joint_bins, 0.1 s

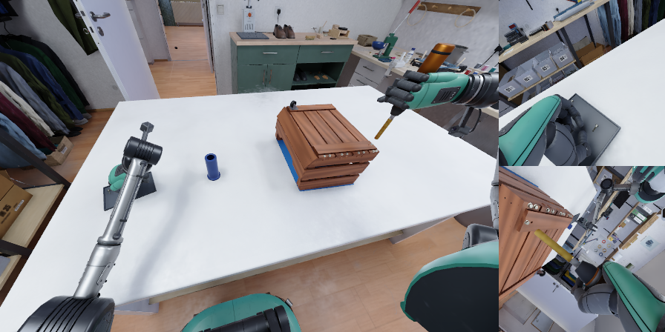R joints 24 52 35 84 115 -91 -148, 516 -479 1072, 96 26 -11, -28 95 -14, 0, tips 34 65 102, 20 39 66, 5 38 66, -10 34 62, -22 32 59. L joints 35 7 -19 94 -26 -109 95, 565 241 783, 22 -2 -97, -9 -100 0, 1, tips 17 -35 106, 19 -59 108, 6 -43 74, -10 -41 66, -21 -39 59. Torso joints 198. Base. Head -14 37. Camera 162 -21 1244, 65 -19 -74, -23 -97 4

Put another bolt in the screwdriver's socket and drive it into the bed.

128 128 128 128 128 128 128 0 128 128 128 128 128 128 128 128 128 128 128 128 128 128 128 128 127 128 127 127 128 130 2 128 128 128 128 128 128 128 128 128 128 128 128 128 128 128 128 128 128 128 128 128
